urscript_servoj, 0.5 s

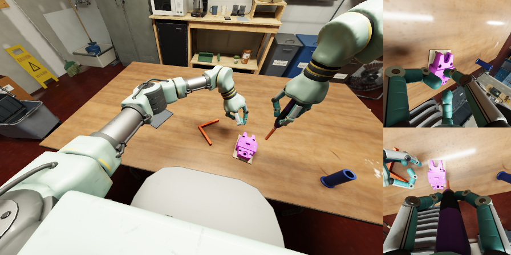R joints 112 45 -97 108 -110 114 -21, 460 -221 250, 0 0 -100, -70 -72 0, 25, tips 0 -18 145, 21 12 146, -17 10 145. L joints 79 6 -81 65 -98 81 -30, 543 -134 113, -16 -58 -80, 54 -73 43, 9, tips 0 0 147, 17 -10 108, -16 -9 109. Torso joints 296. Base. Camera 102 15 566, 61 14 -78, 22 -98 0
servoj([1.9572, 0.7827, -1.6925, 1.8812, -1.9281, 1.9950, -0.3704]) # right
rq_move(209) # right
set_thumb([0.000, -0.018, 0.145]) # right
set_index([0.021, 0.012, 0.146]) # right
set_middle([-0.017, 0.010, 0.145]) # right
servoj([1.3824, 0.1006, -1.4054, 1.1265, -1.7038, 1.4091, -0.5294]) # left
rq_move(238) # left
set_thumb([0.000, 0.000, 0.147]) # left
set_index([0.017, -0.010, 0.108]) # left
set_middle([-0.016, -0.009, 0.109]) # left
set_torso([0.296])
set_base([0.000, 0.000, 0.0000])

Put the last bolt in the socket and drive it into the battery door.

servoj([1.9596, 0.7819, -1.6924, 1.8805, -1.9276, 1.9974, -0.3714]) # right
rq_move(236) # right
set_thumb([0.001, 0.006, 0.131]) # right
set_index([-0.015, -0.007, 0.120]) # right
set_middle([0.015, -0.006, 0.122]) # right
servoj([1.3823, 0.1009, -1.4053, 1.1273, -1.7039, 1.4089, -0.5290]) # left
set_middle([-0.015, -0.009, 0.108]) # left
